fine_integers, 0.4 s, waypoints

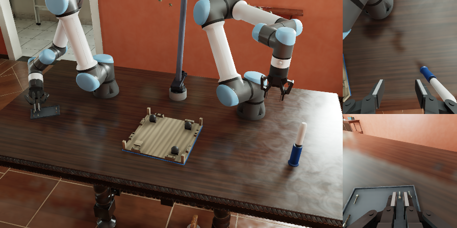R 355 -685 39, 76 41 -50, 47 -88 0, 11. L 329 504 276, 0 0 -100, 9 100 0, 56. Camera 1724 401 1075, -80 -20 -56, -25 97 1
35521,-68468,3919,-24566,-6187,-14119,1129,32939,50350,27627,-1384,-31347,55,5573

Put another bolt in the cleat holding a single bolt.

36813,-67829,2637,-24586,-6157,-14143,1129,32935,50368,27631,-1380,-31351,60,5572
